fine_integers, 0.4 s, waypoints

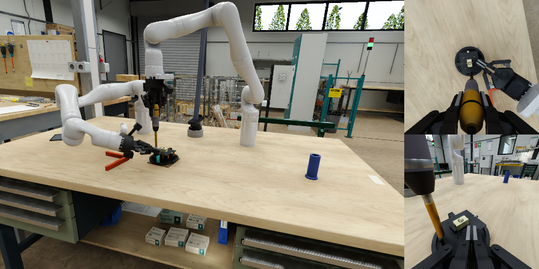R 474 -40 67, -56 75 -33, 80 60 0, 2. L 421 -59 225, 0 0 -100, 94 -34 1, 30. Camera 1278 377 410, -93 -24 -29, -26 96 3
47352,-3967,6703,-8774,-17555,-6211,175,42112,-5898,22548,25713,17979,47,2978

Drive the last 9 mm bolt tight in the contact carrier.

47269,-4013,6216,-8821,-17618,-6148,317,41748,-5972,22348,25754,17997,2,2010
